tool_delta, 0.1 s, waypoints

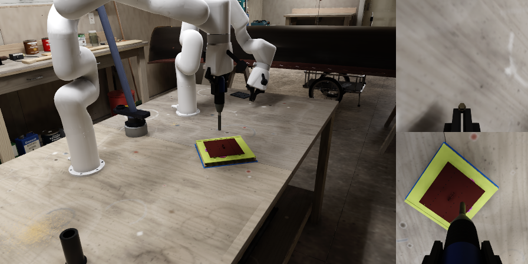R 62 285 1061, -1 100 1, -67 0 -74, 36. L 272 495 1610, -34 90 -28, -92 -37 -8, 2. Camera 555, -2 39 92, 100 4 0

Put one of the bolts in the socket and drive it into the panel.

R500500498500500501484 L528497507497506507498
